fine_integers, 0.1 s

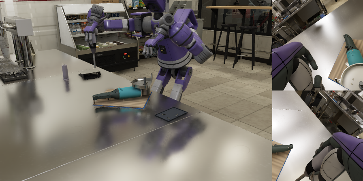R 584 -157 313, 0 3 -100, 97 25 1, 29, tips 15 23 124, 24 67 125, 6 68 125, -10 43 55. L 511 230 257, 0 0 -100, -98 18 0, 7, tips 17 -31 106, 18 -63 108, 6 -44 74, -10 -40 66. Base. Camera 1621 1036 572, -72 -60 -34, -63 78 -2
58366,-15687,31288,-19130,-24726,-326,2911,1481,2304,12448,2372,6677,12549,583,6752,12537,-1005,4322,5524,51052,22995,25668,20063,-24113,22,723,1721,-3098,10610,1773,-6283,10781,614,-4358,7386,-986,-4015,6585,0,0,0

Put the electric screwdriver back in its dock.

60417,-20182,31887,-20138,-24018,-260,1400,1758,5287,11455,2134,5071,12039,579,5526,12100,-1002,4320,5529,51052,22991,25731,20066,-24120,38,731,1722,-3062,10616,1758,-6246,10774,574,-4389,7330,-984,-4015,6595,1,1,5
